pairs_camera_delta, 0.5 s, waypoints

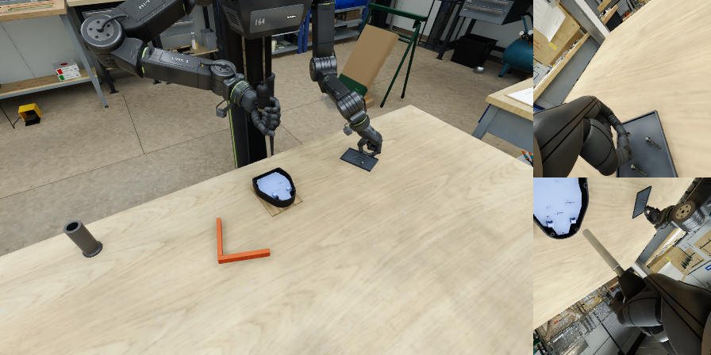R 10 -111 627, 23 77 -59, 91 4 41, 0, tips 30 55 86, 16 29 62, 5 30 63, -7 26 60, -19 27 58. L 356 -77 925, 1 72 70, -96 -18 20, 0, tips 15 -33 90, 16 -43 91, 5 -37 55, -8 -34 49, -18 -33 45. Base. Camera 617, -1 -72 -70

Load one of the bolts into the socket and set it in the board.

R: position x=+0 y=+0 z=+0 rotation rx=+0.2 ry=+0.1 rz=+0.1 thumb thumb_x=-2 thumb_y=+8 thumb_z=-6 index index_x=+0 index_y=+7 index_z=-19 middle middle_x=+0 middle_y=+7 middle_z=-20 ring ring_x=-1 ring_y=+10 ring_z=-22 little little_x=+0 little_y=+6 little_z=-20 | L: position x=+1 y=-1 z=-1 rotation rx=+0.1 ry=+0.0 rz=+0.0 thumb thumb_x=+0 thumb_y=-3 thumb_z=-1 index index_x=+1 index_y=+4 index_z=-2 middle middle_x=+0 middle_y=+0 middle_z=-1 ring ring_x=-1 ring_y=-2 ring_z=-2 little little_x=+0 little_y=-2 little_z=-1 | base forward=+0 left=+0 turn_left=+0.0
